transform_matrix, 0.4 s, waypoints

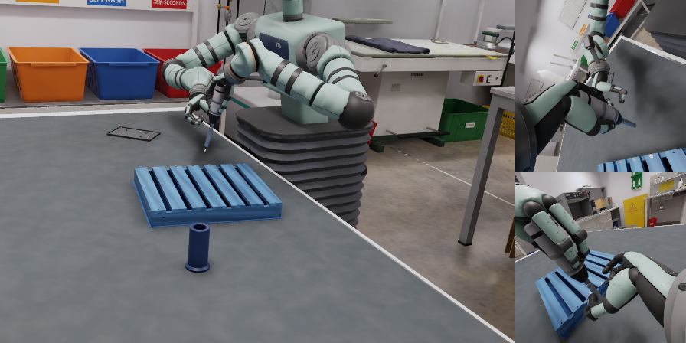R 413 171 136, -23 83 -51, 96 26 -1, 28, tips 13 11 91, 13 67 91, 5 37 62. L 402 198 191, 17 -14 -98, -15 98 -16, 25, tips 12 -18 104, 21 -56 105, 5 -56 106. Base. Camera 1025 1567 567, -46 -82 -35, -88 46 9
right matrix: -0.126 0.964 -0.233 0.413 0.494 0.265 0.828 0.171 0.860 -0.010 -0.509 0.136; gripper: 0.028; thumb: 0.013 0.011 0.091; index: 0.013 0.067 0.091; middle: 0.005 0.037 0.062
left matrix: -0.974 -0.152 0.168 0.402 -0.175 0.975 -0.135 0.198 -0.143 -0.161 -0.977 0.191; gripper: 0.025; thumb: 0.012 -0.018 0.104; index: 0.021 -0.056 0.105; middle: 0.005 -0.056 0.106
base: 0.000 0.000 0.000

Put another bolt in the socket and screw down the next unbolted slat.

right matrix: -0.070 0.985 -0.158 0.396 0.402 0.172 0.899 0.207 0.913 -0.001 -0.408 0.147; gripper: 0.027; middle: 0.005 0.037 0.063
left matrix: -0.947 -0.318 0.034 0.392 -0.319 0.947 -0.030 0.242 -0.023 -0.039 -0.999 0.193; gripper: 0.011; thumb: 0.014 -0.043 0.096; index: 0.018 -0.042 0.101; middle: 0.005 -0.044 0.101
base: 0.000 -0.001 0.000
